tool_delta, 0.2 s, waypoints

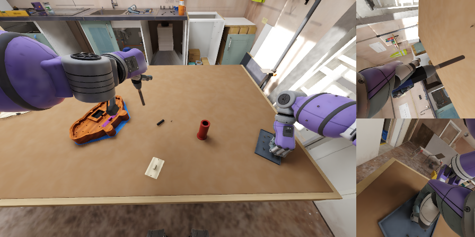R 418 495 237, 0 100 0, -16 0 -99, 0, tips 18 39 107, 19 52 108, 6 44 74, -10 40 66. L -169 199 400, -54 34 77, -82 0 -57, 0, tips 64 -96 79, 21 -43 85, 5 -38 78, -11 -32 66. Base. Head 0 50. Camera 1254, 0 77 64, 100 0 0

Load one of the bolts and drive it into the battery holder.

R500499500500500500500t500502498i501496498m500500495r500500495 L500499500500501500501t500500501i500500495m500499494r500497496 B500500500
